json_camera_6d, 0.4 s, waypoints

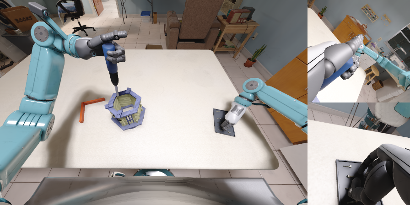R 383 125 541, 10 66 74, -77 52 -37, 5, tips 18 32 106, 18 62 108, 7 43 74. L -102 -111 284, 63 68 -37, -75 41 -52, 0, tips 66 -94 79, 21 -45 80, 5 -43 79. Base. Head 0 55. Camera 525, 0 -57 -82
{"right": {"position": [0.383, 0.125, 0.541], "rotation": [0.633, 0.537, -0.558, -0.769, 0.525, -0.366], "gripper": 0.005, "thumb": [0.018, 0.032, 0.106], "index": [0.018, 0.062, 0.108], "middle": [0.007, 0.043, 0.074]}, "left": {"position": [-0.102, -0.111, 0.284], "rotation": [0.203, -0.600, -0.774, -0.750, 0.413, -0.517], "gripper": 0.000, "thumb": [0.066, -0.094, 0.079], "index": [0.021, -0.045, 0.080], "middle": [0.005, -0.043, 0.079]}, "base": [0.000, 0.000, 0.000], "head": [0.002, 0.961]}

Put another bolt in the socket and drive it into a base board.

{"right": {"position": [0.383, 0.126, 0.541], "rotation": [0.632, 0.537, -0.559, -0.769, 0.525, -0.366], "gripper": 0.005, "thumb": [0.017, 0.032, 0.106], "index": [0.018, 0.062, 0.108], "middle": [0.007, 0.043, 0.074]}, "left": {"position": [-0.118, -0.124, 0.265], "rotation": [0.028, -0.613, -0.790, -0.773, 0.487, -0.406], "gripper": 0.000, "thumb": [0.065, -0.095, 0.079], "index": [0.022, -0.045, 0.076], "middle": [0.005, -0.043, 0.074]}, "base": [0.000, 0.000, 0.000], "head": [0.002, 0.961]}
